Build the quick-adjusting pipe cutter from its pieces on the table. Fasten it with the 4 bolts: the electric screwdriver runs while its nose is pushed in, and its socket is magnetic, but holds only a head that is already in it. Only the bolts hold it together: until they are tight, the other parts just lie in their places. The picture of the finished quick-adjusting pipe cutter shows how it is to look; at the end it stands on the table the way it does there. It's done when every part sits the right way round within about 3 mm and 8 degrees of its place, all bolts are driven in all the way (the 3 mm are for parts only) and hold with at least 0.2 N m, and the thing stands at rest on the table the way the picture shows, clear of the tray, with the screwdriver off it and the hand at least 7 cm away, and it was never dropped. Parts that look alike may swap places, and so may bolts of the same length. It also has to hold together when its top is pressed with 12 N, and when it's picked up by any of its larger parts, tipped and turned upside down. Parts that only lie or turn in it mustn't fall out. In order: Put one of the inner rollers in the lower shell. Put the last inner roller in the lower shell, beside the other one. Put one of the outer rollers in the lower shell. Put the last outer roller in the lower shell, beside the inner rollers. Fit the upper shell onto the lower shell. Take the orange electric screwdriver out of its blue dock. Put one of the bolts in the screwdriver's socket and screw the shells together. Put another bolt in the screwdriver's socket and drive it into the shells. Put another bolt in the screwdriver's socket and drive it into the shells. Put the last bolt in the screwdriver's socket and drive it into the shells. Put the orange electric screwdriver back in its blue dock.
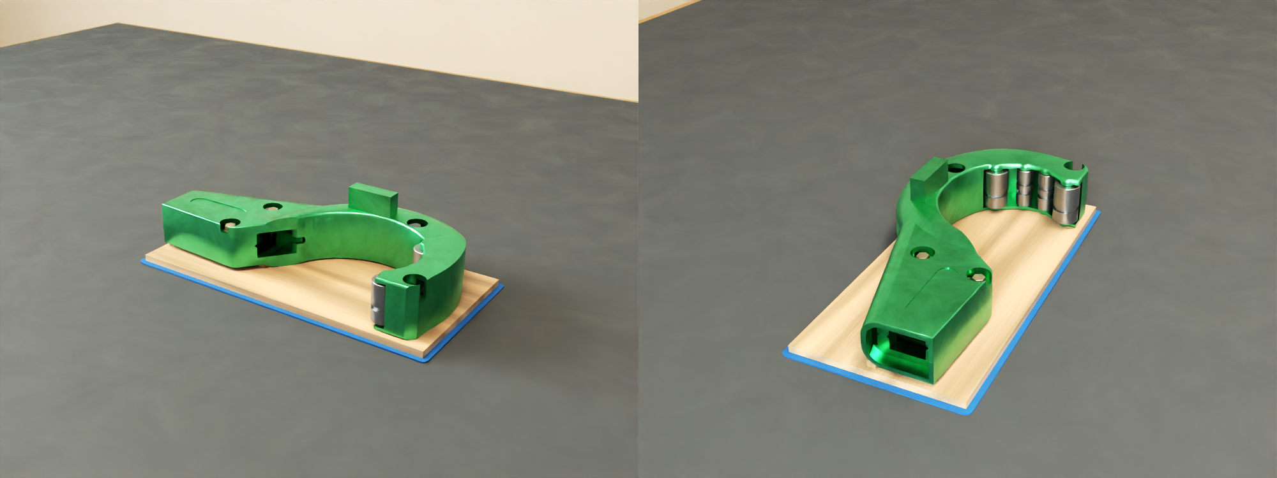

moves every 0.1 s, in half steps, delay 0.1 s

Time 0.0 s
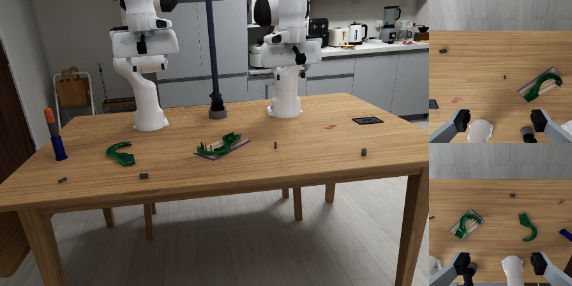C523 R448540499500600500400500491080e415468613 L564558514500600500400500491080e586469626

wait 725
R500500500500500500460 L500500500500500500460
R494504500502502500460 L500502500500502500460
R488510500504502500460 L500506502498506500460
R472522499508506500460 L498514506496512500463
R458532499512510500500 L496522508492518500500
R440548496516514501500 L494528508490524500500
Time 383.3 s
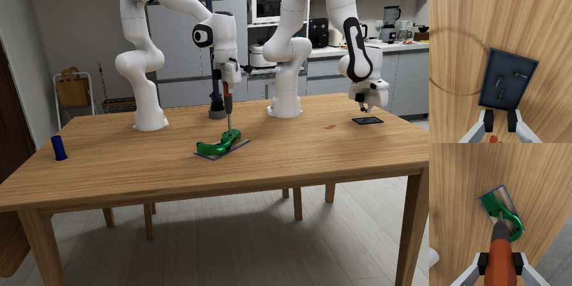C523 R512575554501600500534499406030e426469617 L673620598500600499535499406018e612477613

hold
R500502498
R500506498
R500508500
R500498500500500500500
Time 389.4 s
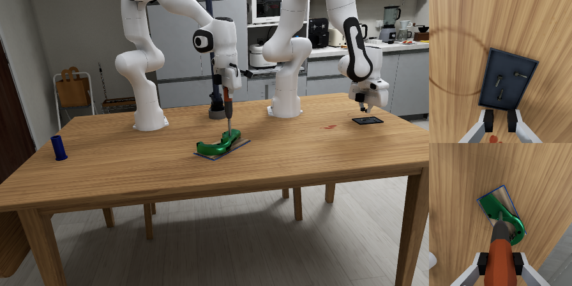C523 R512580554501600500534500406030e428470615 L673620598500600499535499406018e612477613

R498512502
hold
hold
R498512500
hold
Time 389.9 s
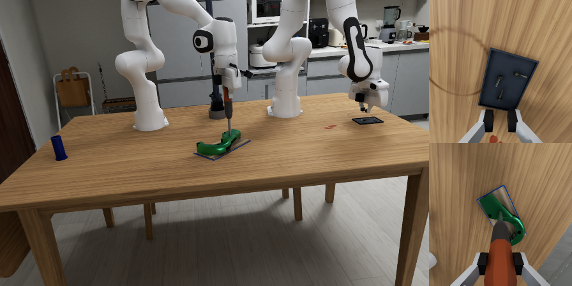C523 R512580554501600500534500406030e428470615 L673620598500600499535499406018e612477613

hold
hold
hold
R498512500
hold
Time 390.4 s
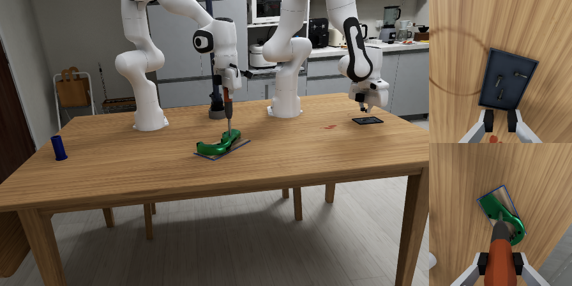C523 R512580554501600500534500406030e428470615 L673620598500600499535499406018e612477613

hold
R498512502
hold
hold
R498512500
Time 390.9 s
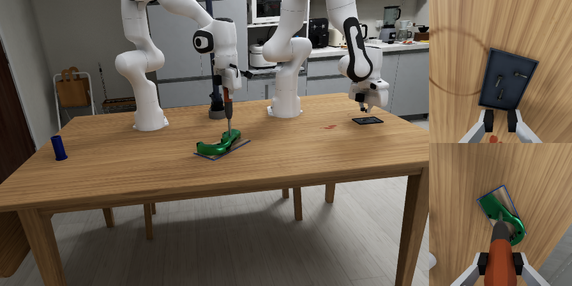C523 R512580554501600500534500406030e429470615 L673620598500600499535499406018e612477613

hold
hold
hold
hold
R498512500
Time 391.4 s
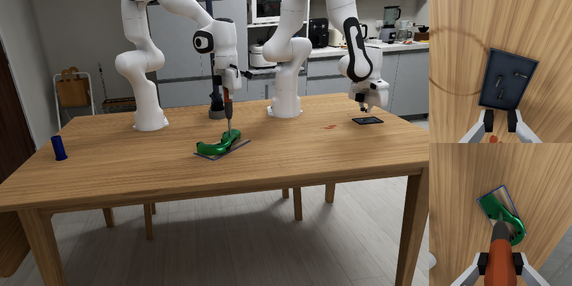C523 R512581554501600500534500406030e429470615 L673620598500600499535499406018e612477613

hold
hold
hold
R498512502
hold
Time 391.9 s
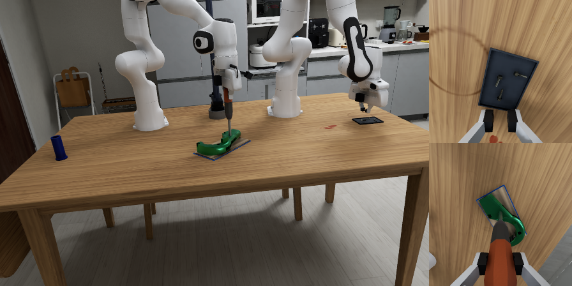C523 R512581554501600500534500406030e429470615 L673620598500600499535499406018e612477613

hold
hold
hold
hold
R498512500
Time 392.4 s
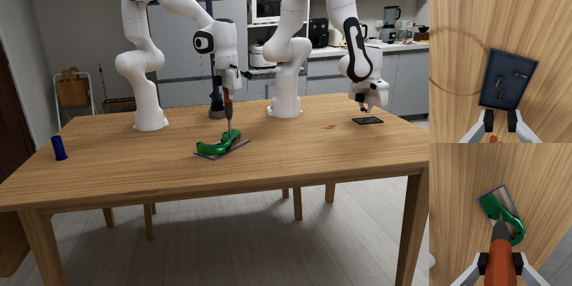C523 R512581554500600500534500406030e429470615 L673620598500600499535499406018e612477613

hold
hold
hold
hold
hold
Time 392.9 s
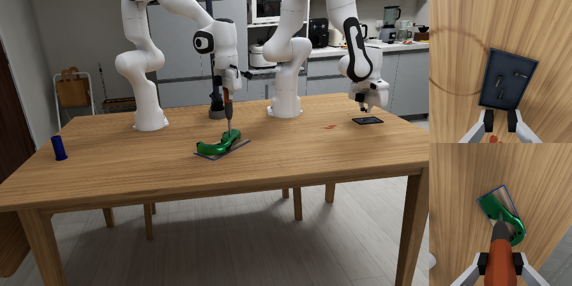C523 R512581554500600500534500406030e429470615 L673620598500600499535499406018e612477613

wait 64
R498506502 L500506500
R498494502 L500516500500498500500
R500472500 L500528500
R502448498 L502534502500496500500
R518426491 L502532502
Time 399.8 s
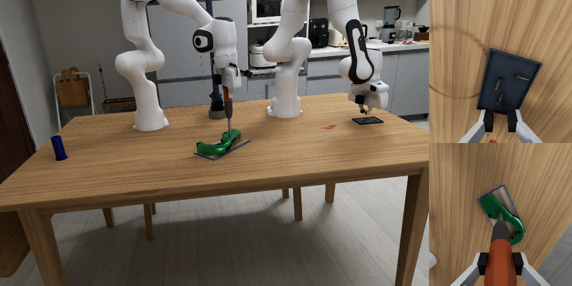C523 R511578554501600499534499406030e426469617 L673625598500600499536499407018e615480608

R543424479 L502524500
R567436472 L500516500
R583450469 L500512502
R587462467 L500508500
R581466465 L502506500
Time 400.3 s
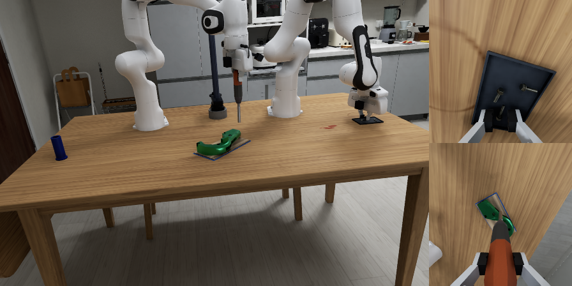C523 R524562549500600500534500406030e431471613 L673630598500600499537499407018e618483606

R571468470
R559472478 L500504502
R541480483
R526486489 L498504500
R514492494
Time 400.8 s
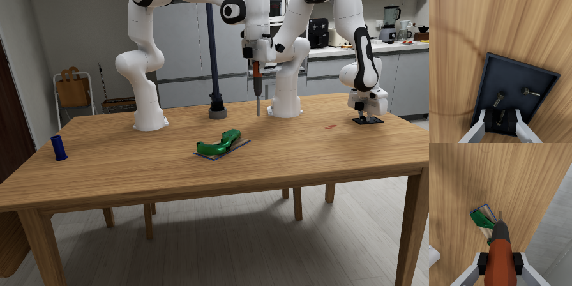C523 R542555541500600500534499406030e443478604 L674631598500600499537499407018e619484605

L500502500
hold
R500498500
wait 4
L500502500
hold
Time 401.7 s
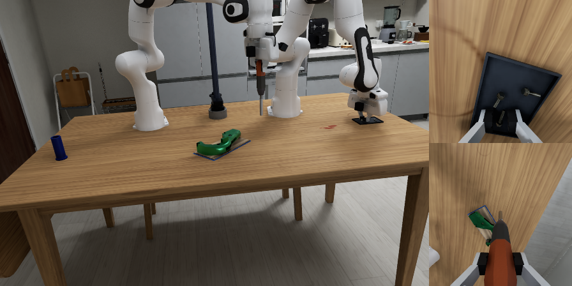C523 R543554541501600499534499406030e443478604 L673631598500600499537499407018e620484605

hold
hold
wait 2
L500500500500500500482
hold
hold
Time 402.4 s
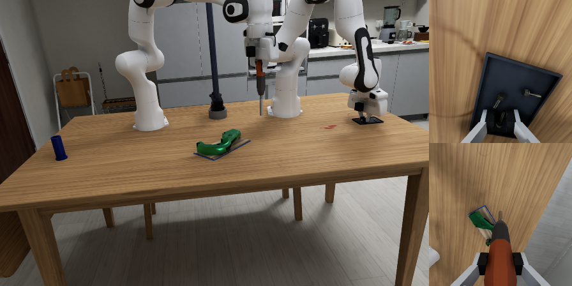C523 R543554541501600499534499406030e443478604 L673631598500600499537499407004e620484605

hold
hold
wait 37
L500492500
L500480500
L500458498
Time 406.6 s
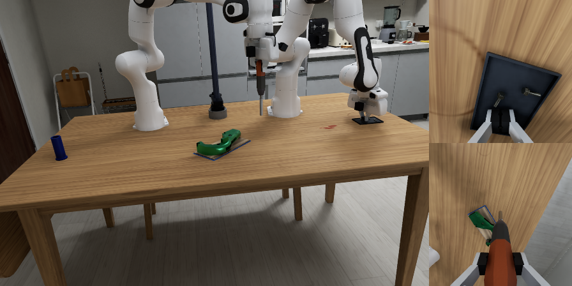C523 R543554541501600499534499406030e443478604 L674629598500600499537499407003e618483606

L496442496500500502500
L479448467496502512500
L456468435491504522500
L441484414489508530500
L437492406487508532500
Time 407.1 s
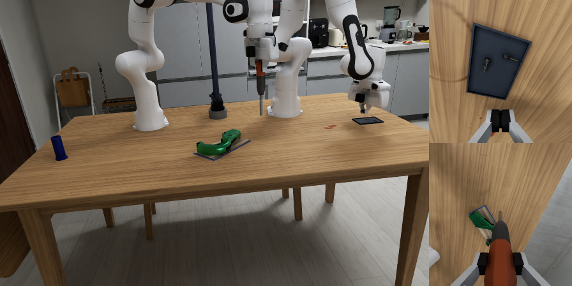C523 R543554541501600499534499406030e443478604 L665619587487599495534500406003e610476614

L433492408487506534500
L431490414489506534500
L425488420489508534500
L416488423487508534500
L410486427487506536500
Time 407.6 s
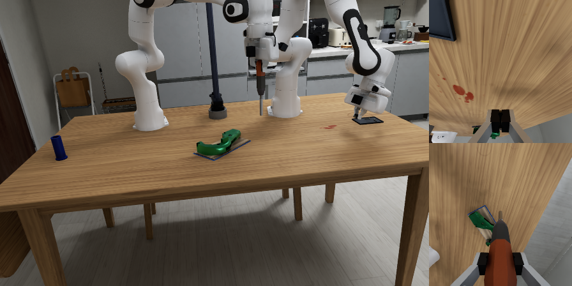C523 R543554541501600499534499406030e443478604 L646616565458590487528500404003e608476611

L410486431489506536500
L408486435491506534500
L406484441491506534500
L404484449491506534500
L401488457491506534500
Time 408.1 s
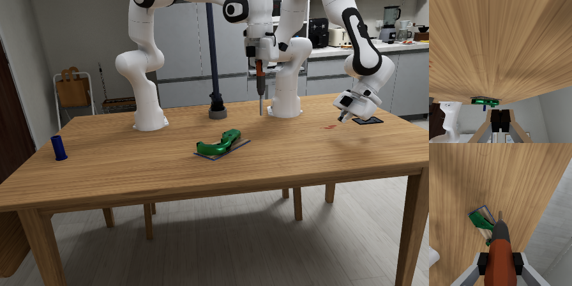C523 R543554541501600499534499406030e443478604 L621612549433572485523500403003e606478606

L395490463491506534500
L389492468491506534500
L387492474491506536500
L387492480493506536500
L388490488495506534500
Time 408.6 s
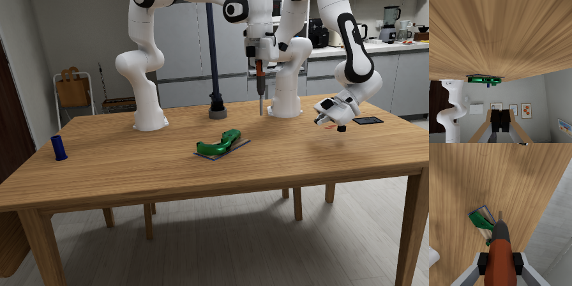C523 R543554541501600499534499406030e443478604 L592610541413548486516500401003e604482600

L388490492495506532500
L388492498495506532500
L390492500495504532500
L400494501495504528500
L414496501497502522500
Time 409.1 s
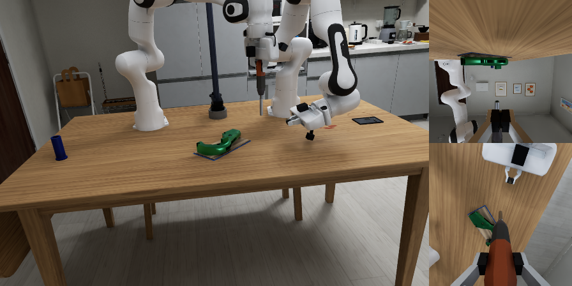C523 R543554541501600499534499406030e443478604 L563607541403522490511500401003e601486593

L426498500497502516500
L434498498498500510500
L438498496
L444498496
L458500497
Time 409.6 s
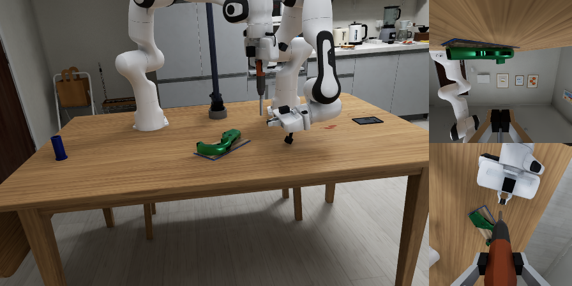C523 R543554541501600499534499406030e443478604 L546607541401514490510500400003e597488590

L472500497500500500500e482500497
L486500498
hold
hold
hold
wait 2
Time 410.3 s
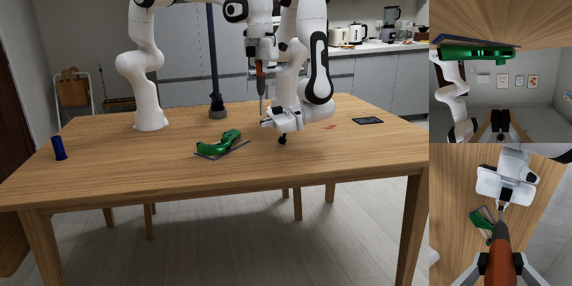C523 R543554541501600499534499406030e443478604 L542607540401514490510500400003e594488590

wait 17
R500502500
R500508500
R500514502
R500514502
R502510500
R500508498 L500498500
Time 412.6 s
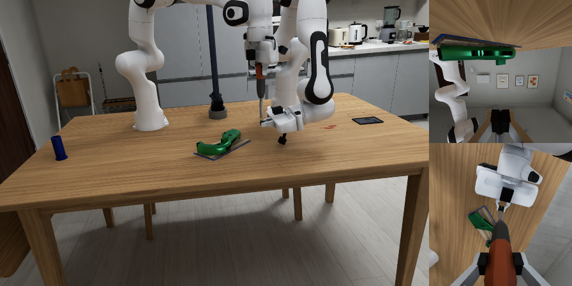C523 R543558541501600499534499406030e444478604 L542607540401514490510500400003e594488590

R500506498
R500504498
R500502498
R500502498
R502502500
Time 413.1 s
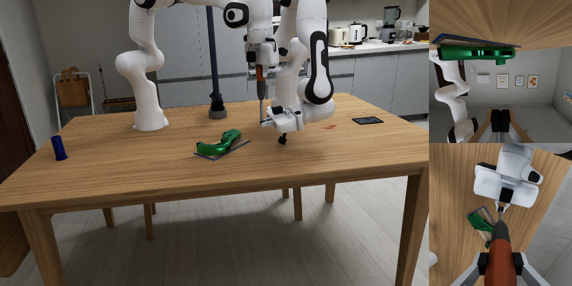C523 R543559540501600500534499406030e444479603 L542607540401514490510500400003e594488590

R502504502
R500504504
R496504504
hold
R496504500
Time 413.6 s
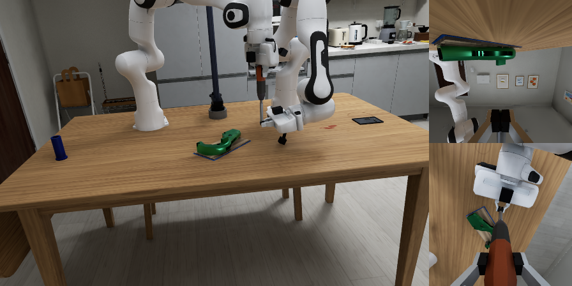C523 R543559541501600499534499406030e444478604 L542607540401514490510500400003e594488590

R496504496
hold
R502502496
R504504498
R504506500
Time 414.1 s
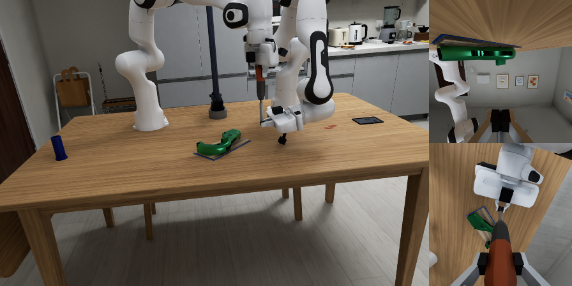C523 R543559540500600500534500406030e444479603 L542607540401514490510500400003e594488590

R502506502 L500498500
R500506502
R498508502
hold
R500510500
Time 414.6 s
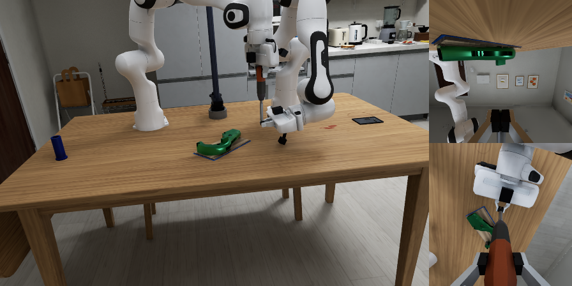C523 R543559541500600499534499406030e444479603 L542607540401514490510500400003e594488590

R502512500
R502514502
R502514502
R500512502
R498506500
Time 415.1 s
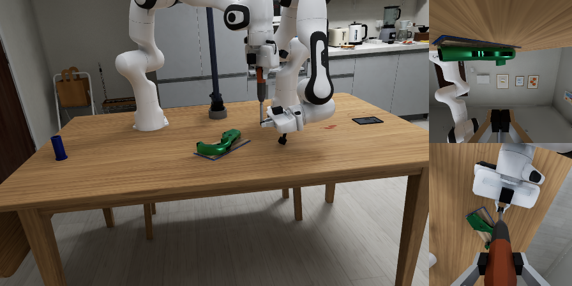C523 R544561541500600499534499406030e445479603 L542607540402515491509499400003e594488590

R498500500
R498500500
hold
hold
hold
hold
